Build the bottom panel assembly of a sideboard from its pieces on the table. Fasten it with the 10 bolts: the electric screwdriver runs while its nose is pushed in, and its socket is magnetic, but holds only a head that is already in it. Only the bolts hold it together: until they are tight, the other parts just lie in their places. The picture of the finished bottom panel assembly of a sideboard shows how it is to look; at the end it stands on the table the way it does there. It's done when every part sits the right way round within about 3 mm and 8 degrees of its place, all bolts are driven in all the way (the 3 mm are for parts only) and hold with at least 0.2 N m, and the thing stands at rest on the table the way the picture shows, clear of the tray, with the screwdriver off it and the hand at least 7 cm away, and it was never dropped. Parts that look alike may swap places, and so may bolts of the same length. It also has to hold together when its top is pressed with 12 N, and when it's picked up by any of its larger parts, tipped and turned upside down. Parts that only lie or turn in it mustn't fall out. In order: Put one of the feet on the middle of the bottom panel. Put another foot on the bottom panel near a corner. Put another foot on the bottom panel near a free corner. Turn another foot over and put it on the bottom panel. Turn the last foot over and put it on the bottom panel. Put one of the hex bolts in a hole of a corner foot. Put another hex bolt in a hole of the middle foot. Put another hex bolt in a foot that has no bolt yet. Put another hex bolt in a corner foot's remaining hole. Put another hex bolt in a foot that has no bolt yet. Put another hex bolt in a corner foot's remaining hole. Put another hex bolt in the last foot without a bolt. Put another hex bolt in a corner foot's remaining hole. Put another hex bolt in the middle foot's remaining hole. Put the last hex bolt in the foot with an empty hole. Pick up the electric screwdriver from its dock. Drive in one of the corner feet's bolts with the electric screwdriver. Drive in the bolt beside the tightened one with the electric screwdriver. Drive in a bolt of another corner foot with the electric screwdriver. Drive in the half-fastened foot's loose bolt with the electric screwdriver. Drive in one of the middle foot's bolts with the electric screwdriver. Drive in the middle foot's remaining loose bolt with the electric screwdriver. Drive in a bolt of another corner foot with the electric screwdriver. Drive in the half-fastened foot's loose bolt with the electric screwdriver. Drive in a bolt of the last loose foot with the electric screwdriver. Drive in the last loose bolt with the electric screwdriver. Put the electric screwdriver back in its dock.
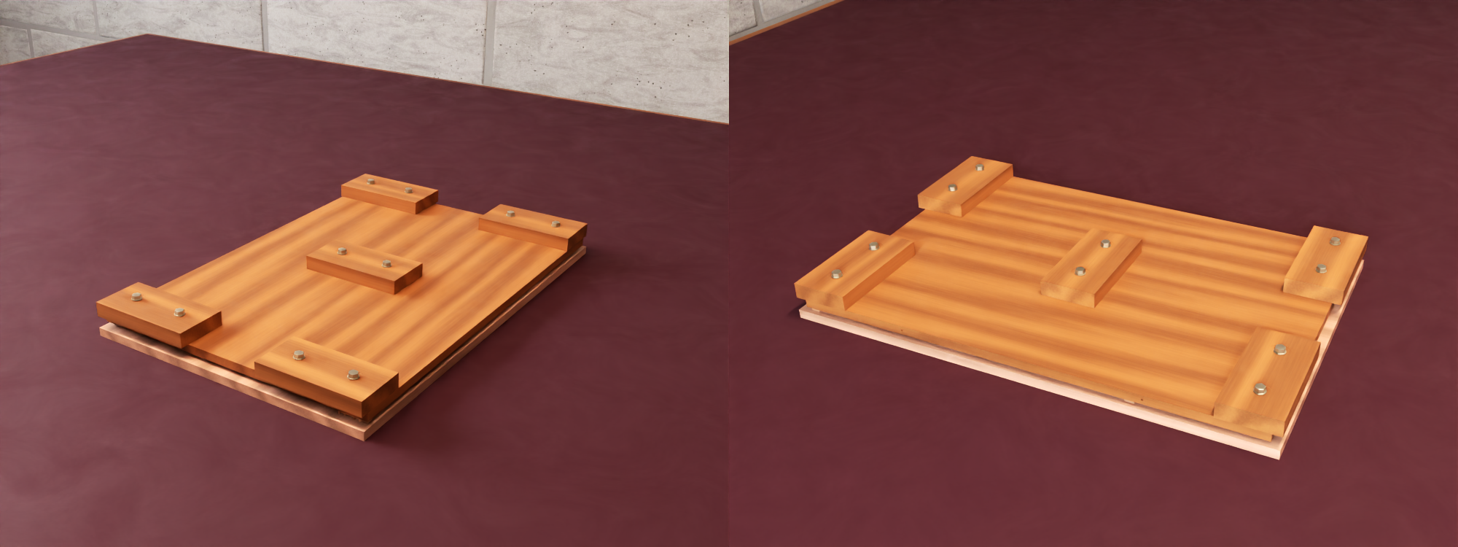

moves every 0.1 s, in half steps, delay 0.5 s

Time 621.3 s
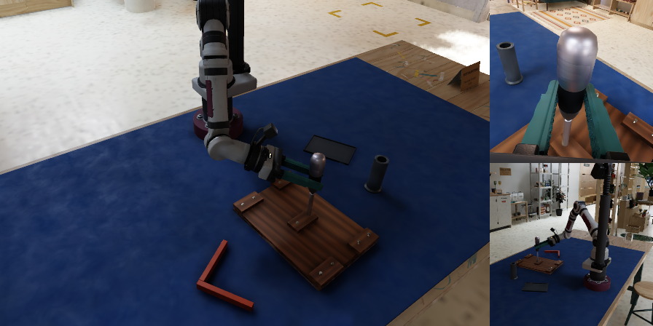C540 R543647406594532486485502401029

hold
hold
R499508502
hold
hold
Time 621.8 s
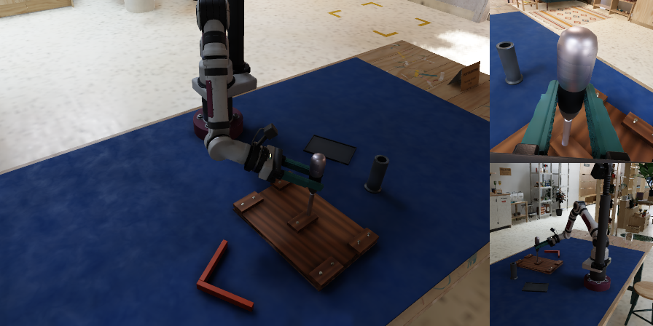C540 R543648406594532486485502401029

hold
hold
hold
R500508500
hold
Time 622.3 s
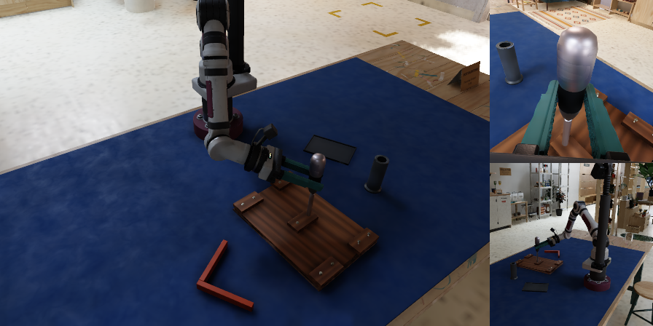C540 R543648406594532486485502401029

hold
hold
hold
R499508502
hold
